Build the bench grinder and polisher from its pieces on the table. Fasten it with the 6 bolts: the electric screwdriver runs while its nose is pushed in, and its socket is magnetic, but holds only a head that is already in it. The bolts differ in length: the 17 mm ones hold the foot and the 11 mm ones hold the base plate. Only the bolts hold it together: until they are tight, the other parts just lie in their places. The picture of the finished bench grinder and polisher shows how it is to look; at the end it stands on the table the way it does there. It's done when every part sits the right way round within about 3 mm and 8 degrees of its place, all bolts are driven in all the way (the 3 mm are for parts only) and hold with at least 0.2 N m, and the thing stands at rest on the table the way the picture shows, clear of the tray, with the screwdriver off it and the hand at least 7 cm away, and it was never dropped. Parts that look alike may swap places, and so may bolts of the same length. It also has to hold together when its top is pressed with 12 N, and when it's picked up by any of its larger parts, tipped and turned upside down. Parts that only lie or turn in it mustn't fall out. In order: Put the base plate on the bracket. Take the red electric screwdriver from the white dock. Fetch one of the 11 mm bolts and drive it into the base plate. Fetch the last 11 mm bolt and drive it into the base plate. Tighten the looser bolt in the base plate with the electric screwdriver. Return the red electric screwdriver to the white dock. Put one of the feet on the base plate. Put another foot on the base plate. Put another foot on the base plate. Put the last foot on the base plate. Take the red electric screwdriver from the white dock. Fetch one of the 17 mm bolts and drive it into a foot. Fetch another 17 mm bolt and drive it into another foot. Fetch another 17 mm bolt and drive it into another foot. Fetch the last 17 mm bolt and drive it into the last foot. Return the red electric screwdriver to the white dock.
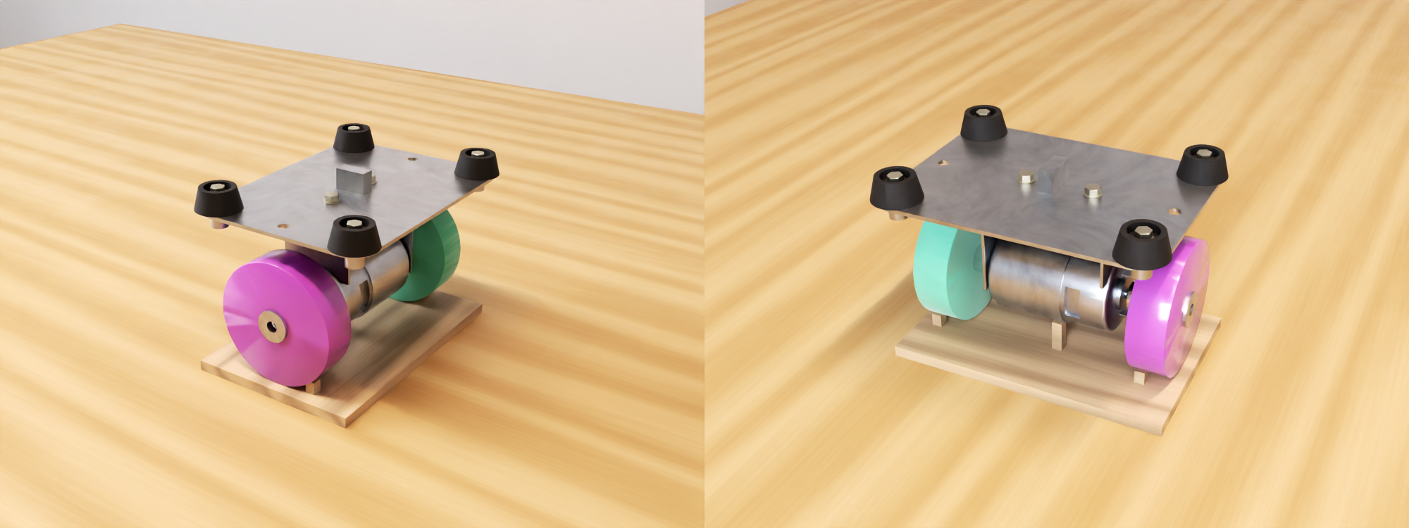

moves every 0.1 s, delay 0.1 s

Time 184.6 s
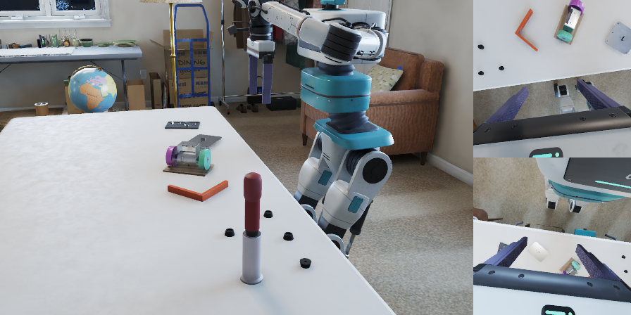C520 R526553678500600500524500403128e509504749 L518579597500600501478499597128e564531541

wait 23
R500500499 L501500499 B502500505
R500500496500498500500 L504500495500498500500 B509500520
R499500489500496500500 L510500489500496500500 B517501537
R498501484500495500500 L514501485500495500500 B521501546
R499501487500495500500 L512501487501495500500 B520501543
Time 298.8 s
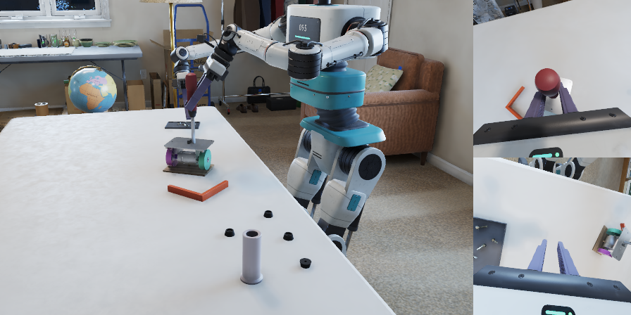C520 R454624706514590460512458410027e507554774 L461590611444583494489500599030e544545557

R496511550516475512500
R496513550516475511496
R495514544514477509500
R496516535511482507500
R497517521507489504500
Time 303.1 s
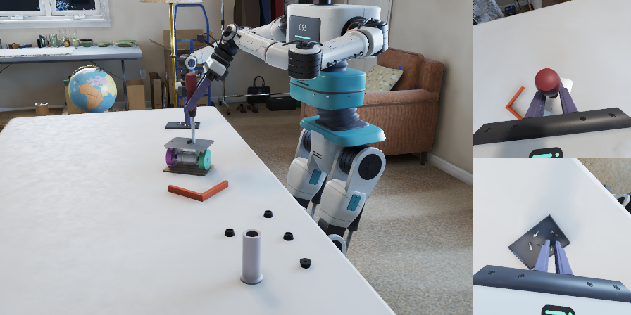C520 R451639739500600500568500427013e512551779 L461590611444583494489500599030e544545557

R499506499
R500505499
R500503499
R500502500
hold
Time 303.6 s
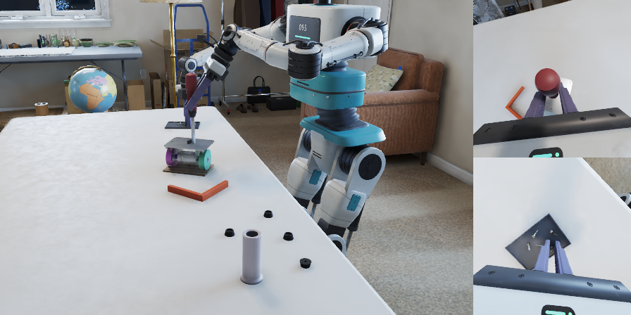C520 R451641738500600500568500427013e511552778 L461590611444583494489500599030e544545557

hold
R500500500500500500497
R500500499500500500496
R500500499500500500508
R500500500500500500497
hold
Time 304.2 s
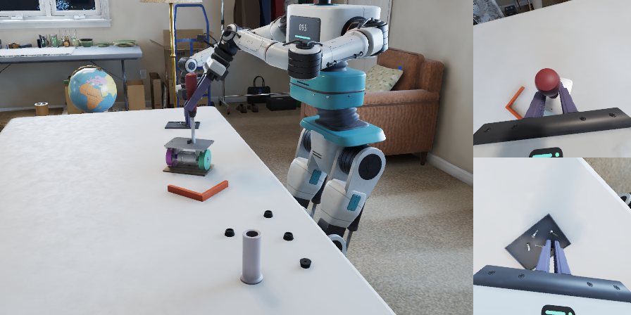C520 R451641738500600500568500427008e511552778 L461590611444583494489500599030e544545557

R499500500500500500497
R499500500500500500497
R500500500 L500499500
hold
L500501500
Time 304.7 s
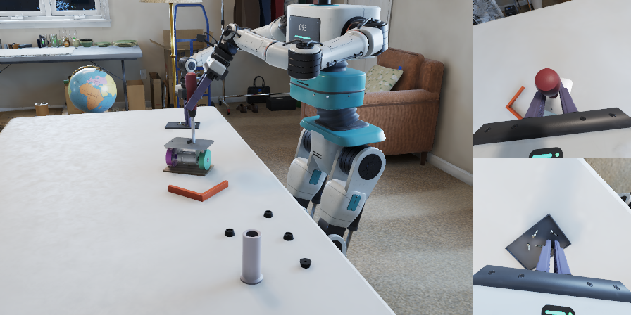C520 R451641739500600500568500427008e511552778 L461589611444583494489500599030e544544557

hold
R500500500500500500496
R500500500500500500497
R500501499
R500502498500500500508
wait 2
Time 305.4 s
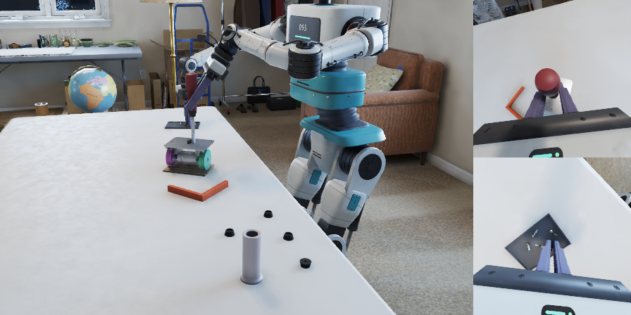C520 R451641738500600500568500427008e511552778 L461589611444583494489500599030e544544556

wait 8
R500500500
R500497500500501500500
R498494500500504500500
R496492500500509500500
R492494500500516500500
R489497500500523500500
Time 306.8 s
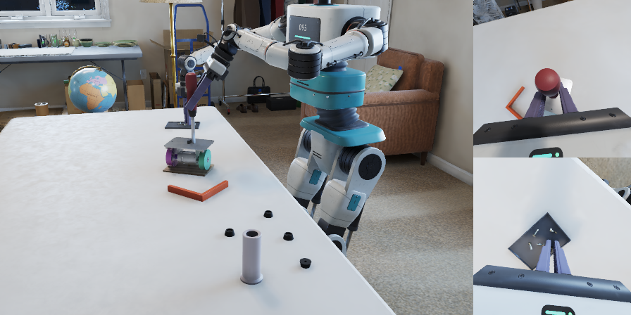C520 R450639738500600500561500420008e511551778 L461589611444583494489500599030e544544556

R488500500500528500500
R486500500500530500500
R486499500500530500500
R486500500500530500500
R486501500500529500500
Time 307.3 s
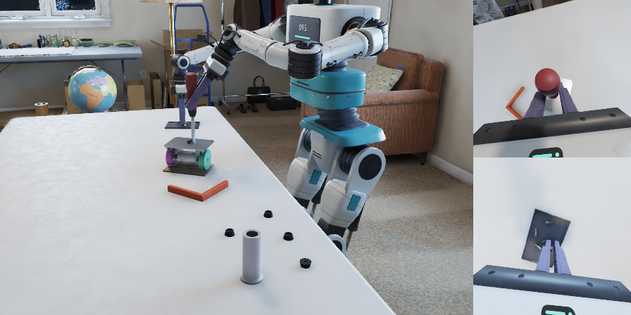C520 R443638738500600499510499401008e508554774 L461589611444583494489500599030e544544556

R488501501501526500500
R491502500501520501500
R494504500500513501500
R497506500500507500500
R499506500
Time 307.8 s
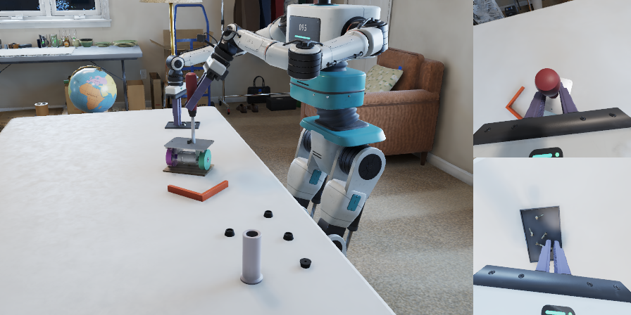C520 R438640738500600500472500404008e505557770 L461589611444583494489500599030e544544556

R500505500
R500504500
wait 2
R500501500500500500514
R500501500500500500505
hold
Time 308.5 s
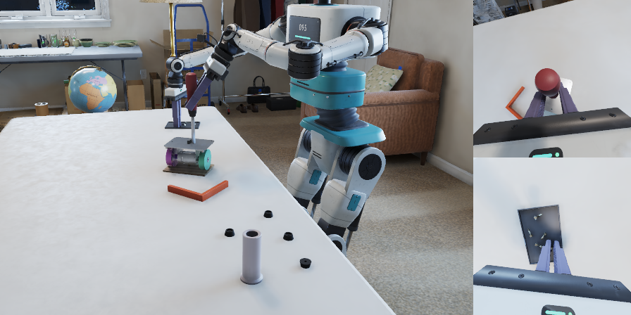C520 R437641738500600500471500404008e504558769 L461589611444582494489500599030e544544556

hold
hold
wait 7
R499499500
R497495500
R494492501499500500503
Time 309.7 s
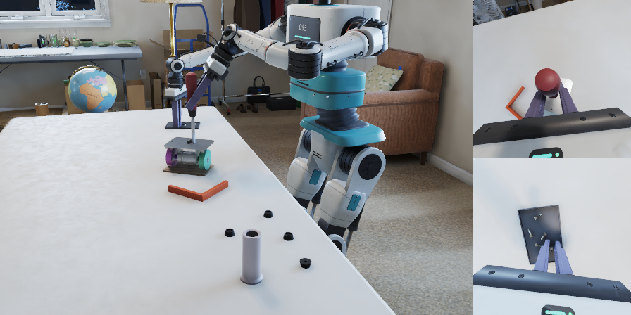C520 R437641738500600500471500404013e504558769 L461589611444583494489500599030e544544556

R489492503
R487494503500500500500
R490497503501500500496
R493500502
R497501501500500500500
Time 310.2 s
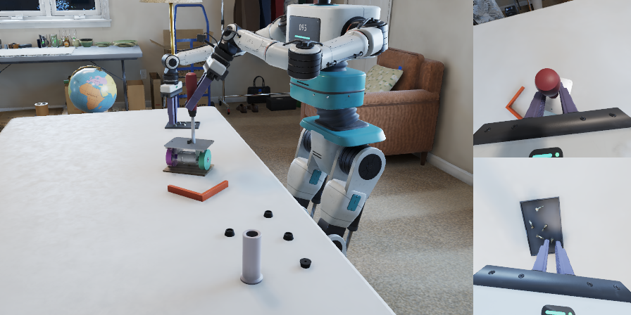C520 R432638739500600500471500404016e502558766 L461589611444583494489500599030e544544556

R499500501500500500505
hold
R500500500
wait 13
R500501500
R500503500500499500500
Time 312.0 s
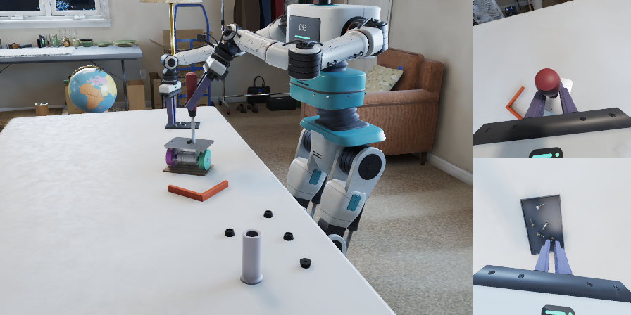C520 R432638740500600500471500404011e501558766 L461589611444583494489500599030e544544556

R500505500500498500500
R500506501500498500500
R500506501500498500500
R500505500
R500503500
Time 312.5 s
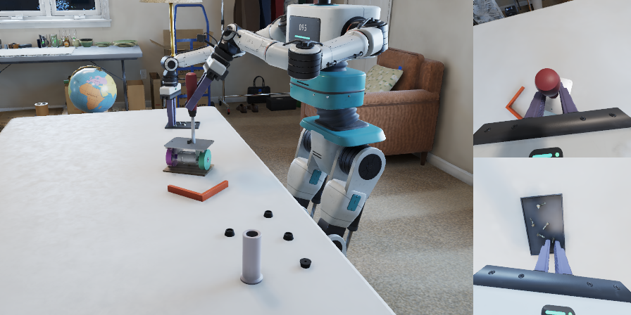C520 R432641740500600500474500403011e501559765 L461589611444583494489500599030e544544556

R500502500
hold
hold
R500500500500500500497
hold
R500501500500500500497
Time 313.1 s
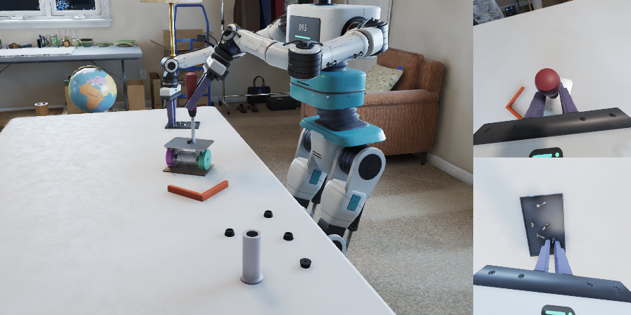C520 R432642740500600500474500403011e501559765 L461589611444583494489500599030e544544556

R500501500500500500497
hold
hold
hold
hold
R499500499500500500497
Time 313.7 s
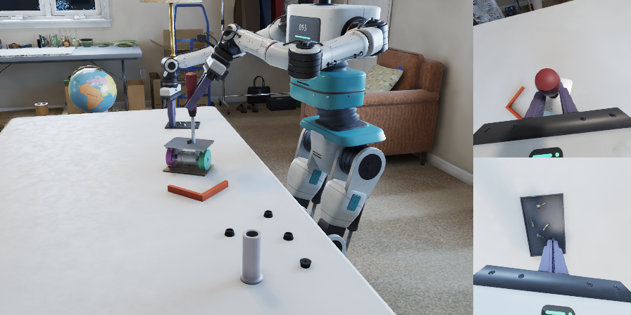C520 R432642740500600500474500403002e501559765 L461589611444582494489500599030e544544556

hold
hold
R500500500500500500505
hold
hold
hold
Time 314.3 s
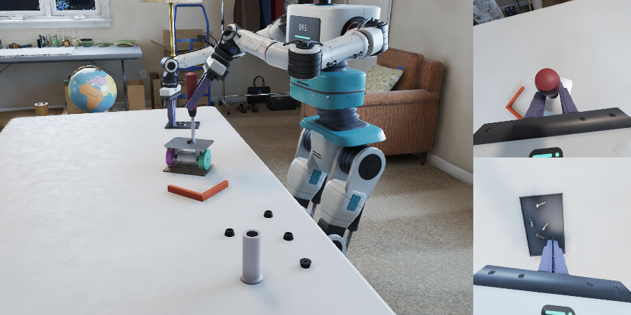C520 R432642740500600500474500403002e501560765 L461589611444583494489500599030e544544556

hold
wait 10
R500493499 L500499500
R500485498499501500500e499491504 L499497500
R501480490496503498500 L499493499
R504479480493505496500 L500489499
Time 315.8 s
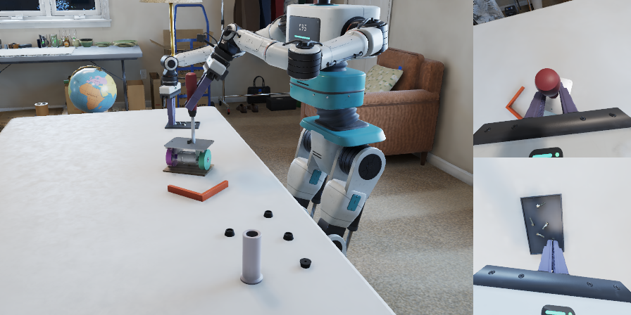C520 R432638739500600499474499404002e501558766 L461589611444583494489500599030e544544557

R508482466489508494500 L500484500
R510486454486511493500 L499481501
R511489448484512491500 L494473502
R511489446483513491500 L490466503
R512489445483513490500 L486465504
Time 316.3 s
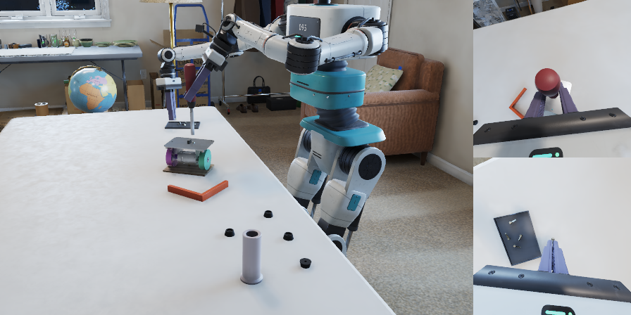C520 R435629719509597477457483411002e499558763 L460580611444583494489500599030e543540558

R513489443483512490500 L484468505
R512488444483512488500e497509489 L486477504500500501500
R511487447483511487500 L491486503
R511486448484510486500 L496493501
R511486448484510486500 L499497500
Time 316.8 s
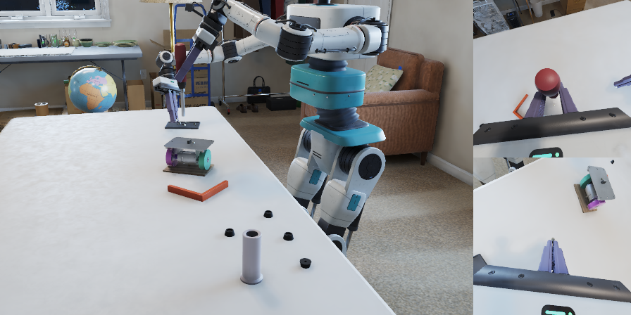C520 R441622689519581444433469432002e497564757 L453566613444583494489500599030e538532564

R511486449484510486500
R511486449485510485500
R512485448485509484500
R512483447485507483500e499514478
R510483448485506483500
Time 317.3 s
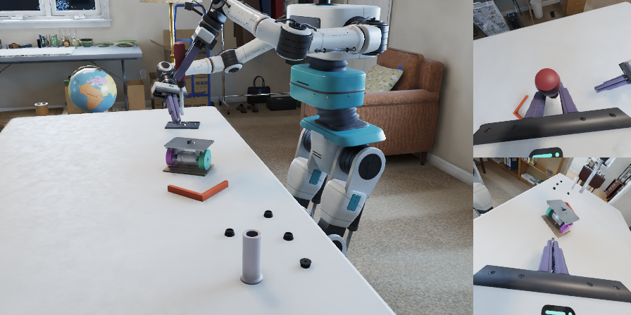C520 R446615663525557422416473453002e497573747 L452566613444583494489500599030e538532564

R509484449486505483500
R509485450486505483500
R509486451487505484500
R510491455490504488500
R510495460493503492500
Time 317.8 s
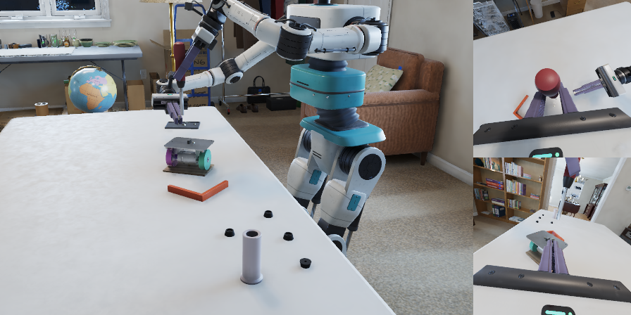C520 R451605632530520407405494468002e497581730 L452566613444583494489500599030e538532564

R509498467496502496500
R508502473
R506503482500500500500
R504501490
R502500496
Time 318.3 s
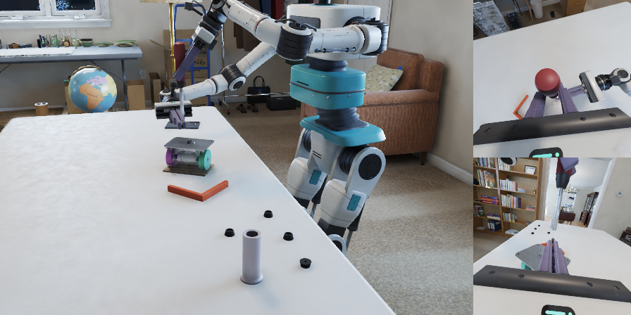C520 R455605615529511405404500471002e499584719 L452566613444583494489500599030e538532564

hold
hold
hold
hold
hold
hold
R500500500
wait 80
L500502500
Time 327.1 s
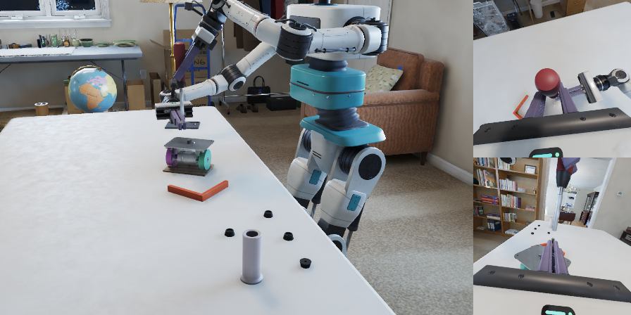C520 R456605614529512405404500471002e499584719 L452566613444583494489500599030e538532564

L499507501
L498509501
L499509501
R500499500 L500506501e500500499
L500503501
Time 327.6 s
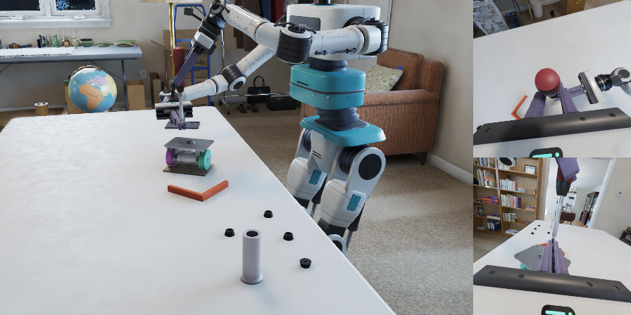C520 R456605614529512405404500471002e499584719 L451570613444583494489500599030e538534564

L500501501
hold
L501500500
hold
L501501499
L501501500
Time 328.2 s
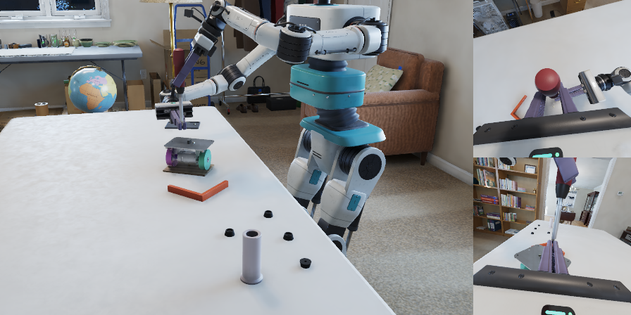C520 R456605614529512405404500471002e499584719 L451571614444582494489500599030e538534564

hold
L501501501
hold
L500501501
L500502500
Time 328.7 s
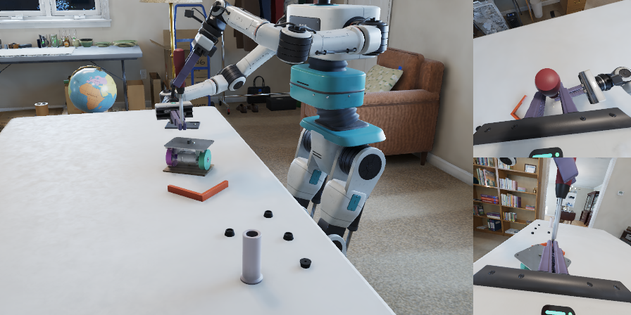C520 R456605614529512405404500471002e499584719 L452571614443582494489500599030e538534564

L500503500
L501504499
L501504500
L501505500
L501506500
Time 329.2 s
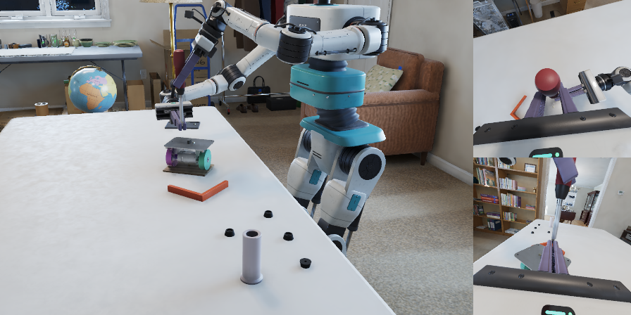C520 R456606614529513405404500471002e499584719 L452572614443582494489500599030e538535563

L501506499
L500505499
hold
hold
hold
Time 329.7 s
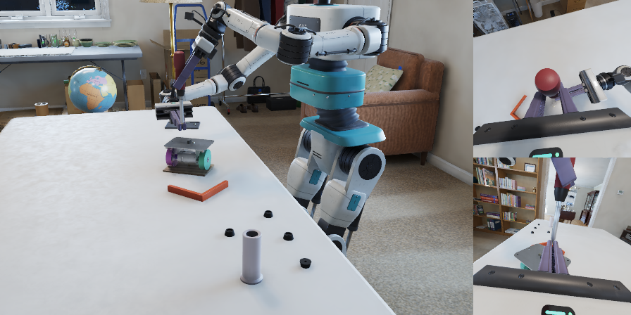C520 R456606614529513405404500471002e499584719 L452573613444582494489500599030e538535563

hold
L500501500
L500498500
L500498500
hold
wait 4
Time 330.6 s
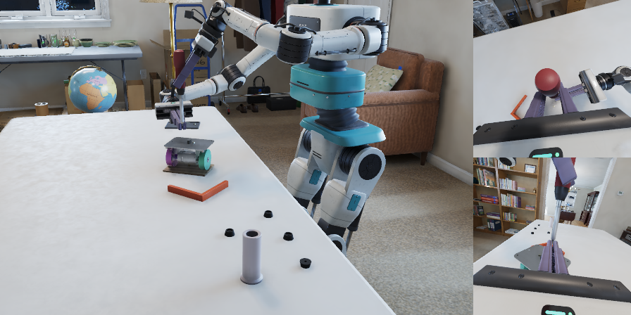C520 R456605614529512405404499471002e499584719 L452572613444582494489500599030e538535564

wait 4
L500500500
L500499500
L500497500
L500494500
L500491501
L500488501
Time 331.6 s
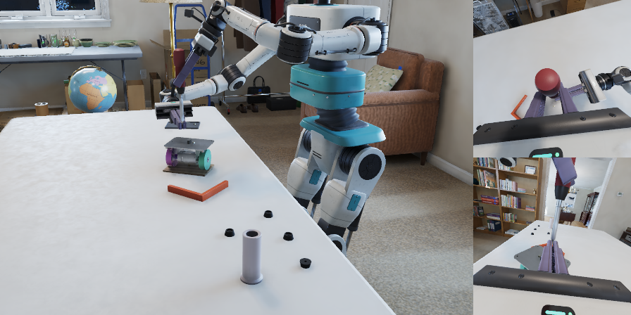C520 R456604614529511405404499471002e499584719 L452571613444583494489500599030e538535564

L500489500
L500492499
L500494499
hold
R500501501
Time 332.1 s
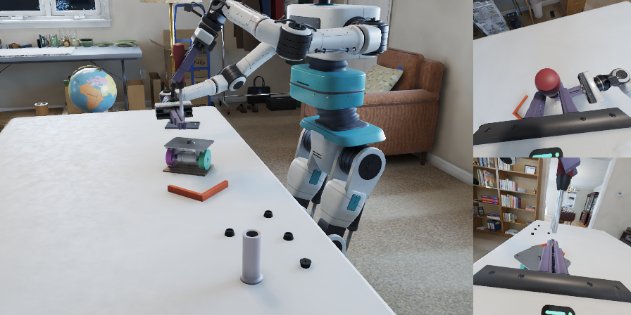C520 R456605614529511405404499471002e499584719 L452567613444583494489500599030e538532564

hold
hold
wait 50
R501500499497500499500
R501499499494500498500
R500499499493500497500
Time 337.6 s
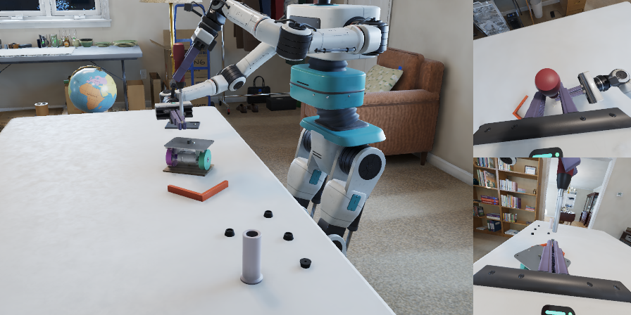C520 R456605614529510405404499471002e499584718 L452567613444583494489500599030e538532564

R500499499494500498500
R500500500496500499500
R500500500498500499500
hold
hold
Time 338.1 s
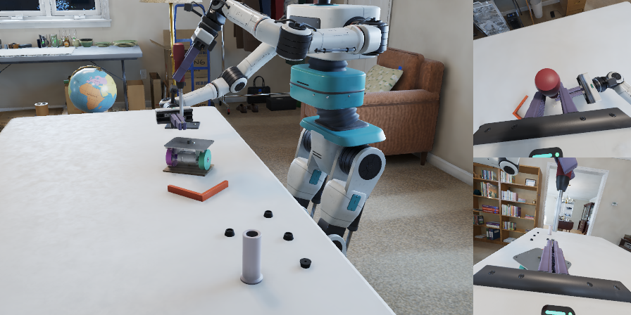C520 R456605614529500404404500471002e500585714 L452567613444583494489500599030e538532564

R500500500
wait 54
R500500500
hold
hold
hold
hold
hold
hold
R500500500499500500500
hold
hold
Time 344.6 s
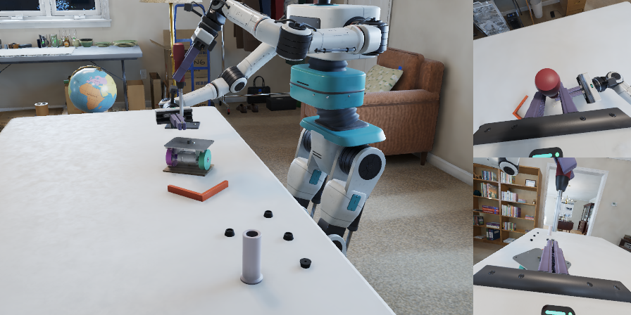C520 R455605614529500404404500471002e500585713 L452567613444583494489500599030e538532564

hold
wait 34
L500503501
L500507501
L500509501
L500509501
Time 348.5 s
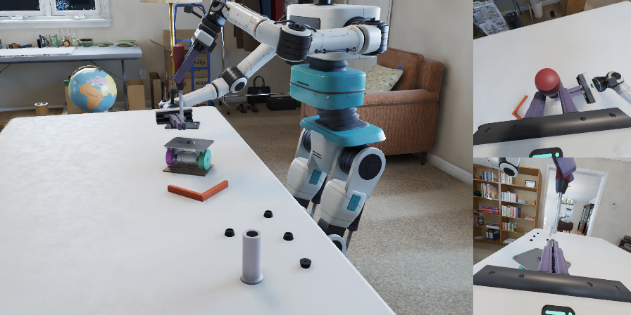C520 R455605614529499404404500471002e500585713 L452568613444583494489500599030e538533564

L501507501
L501504500
L500502500
L499501500
L500501500
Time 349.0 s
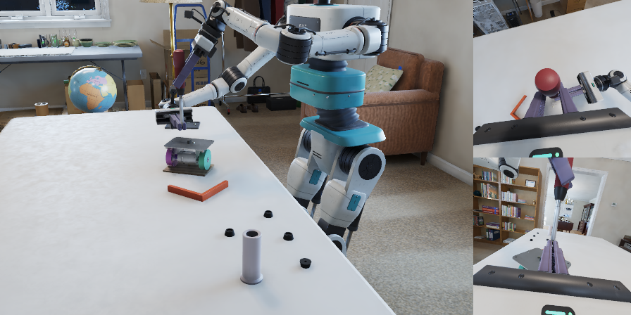C520 R455605613529499404404500471002e500585713 L452572614444582494489500599030e538535564

hold
L502501499
hold
L501501500
L500501501
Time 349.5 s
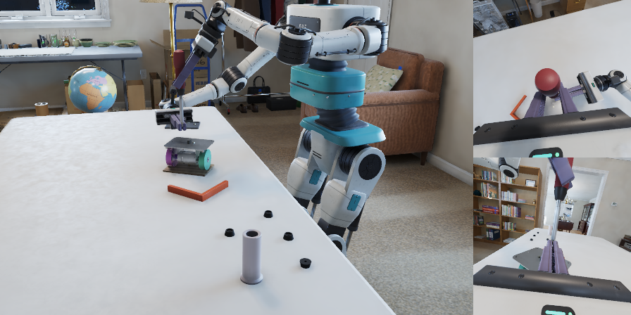C520 R456606613529500404404500471002e500585713 L452572613443582494489499599030e538536563

R500497500
L499501500
L500502500
L500504499
L501505500
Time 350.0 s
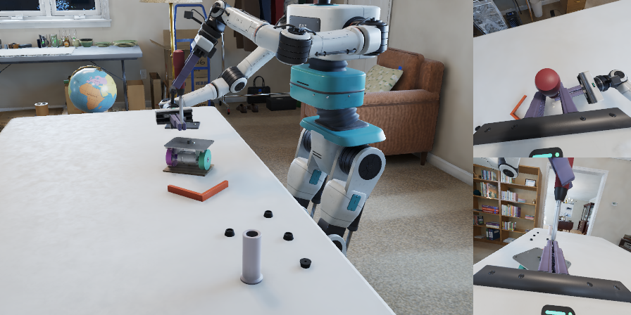C520 R455605613529500404404500471002e500585713 L451572614444583494489500599030e538536564

L501505500
hold
L500503501
L500503500
L501504500
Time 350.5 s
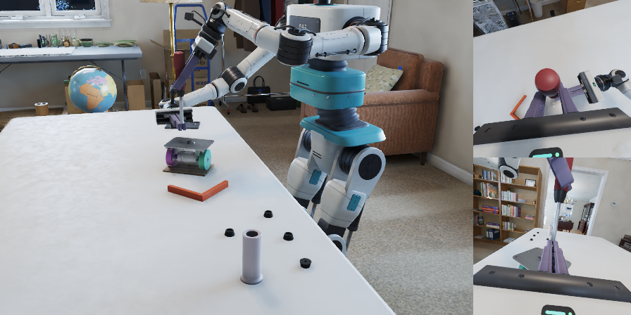C520 R455605614529500404404500471002e500585713 L452573613444582494489500599030e538536564

hold
hold
hold
R500498500499500500505
L500500500
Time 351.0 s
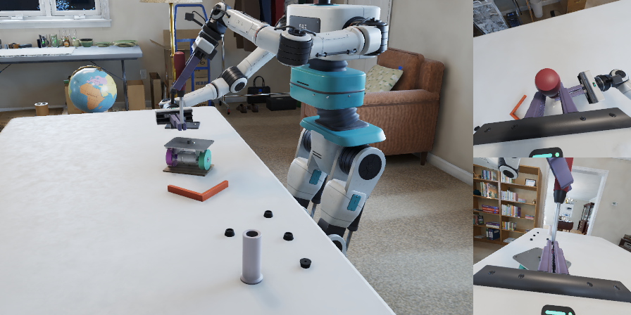C520 R456605614529500404404500471003e500585714 L452574613443582494489500599030e538536563

L500497500
L500498500
hold
R500499500500500500505 L501500500
hold
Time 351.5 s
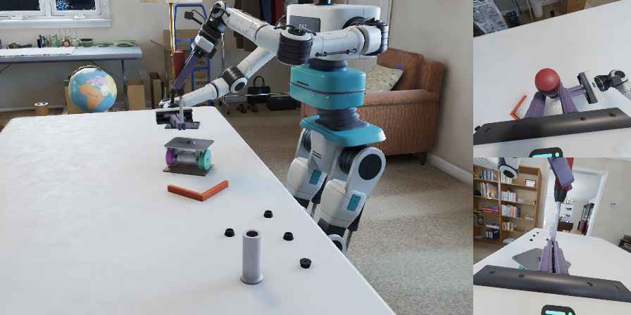C520 R455605613529499404404500471003e500585713 L452573613444582494489500599030e538536564

hold
hold
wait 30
R500500500499500500514
R500500500499500500511
hold
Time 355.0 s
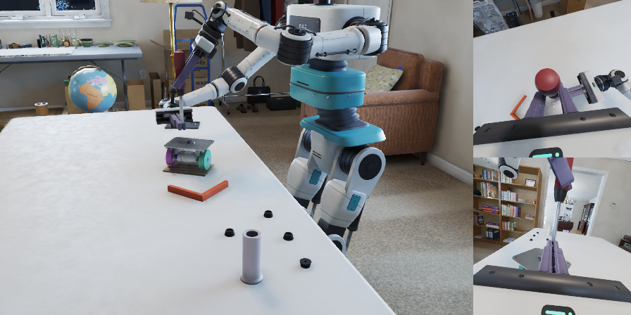C520 R455605613529500404404499471003e500585713 L452573613443582494489500599030e538536563

hold
hold
hold
R500499502500500500539
R499500507
